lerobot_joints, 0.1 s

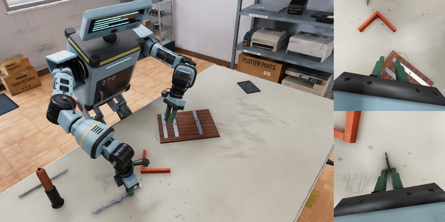R joints 123 36 -121 56 109 -68 -63, 641 -378 17, -1 0 -100, 98 -19 -1, 16. L joints 101 15 -63 84 81 -84 137, 551 -31 132, -1 -46 -89, -96 24 -12, 30. Torso joints 361. Base. Camera 1196 -687 851, -57 57 -59, 73 68 -5
{"right_j1.pos": 123.4, "right_j2.pos": 36.1, "right_j3.pos": -120.9, "right_j4.pos": 56.0, "right_j5.pos": 109.2, "right_j6.pos": -68.1, "right_j7.pos": -63.4, "right_grip.pos": 15, "left_j1.pos": 100.5, "left_j2.pos": 14.7, "left_j3.pos": -63.5, "left_j4.pos": 83.9, "left_j5.pos": 81.0, "left_j6.pos": -83.6, "left_j7.pos": 136.7, "left_grip.pos": 27, "t1.pos": 361.2, "forward.pos": 0.0, "left.pos": 0.0, "turn_left.pos": 0.0}

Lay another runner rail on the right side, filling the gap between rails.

{"right_j1.pos": 123.2, "right_j2.pos": 36.0, "right_j3.pos": -120.7, "right_j4.pos": 55.9, "right_j5.pos": 109.2, "right_j6.pos": -68.0, "right_j7.pos": -63.6, "right_grip.pos": 15, "left_j1.pos": 100.6, "left_j2.pos": 14.7, "left_j3.pos": -63.4, "left_j4.pos": 84.0, "left_j5.pos": 81.0, "left_j6.pos": -83.7, "left_j7.pos": 136.7, "left_grip.pos": 27, "t1.pos": 361.1, "forward.pos": 0.0, "left.pos": -0.1, "turn_left.pos": 0.0}
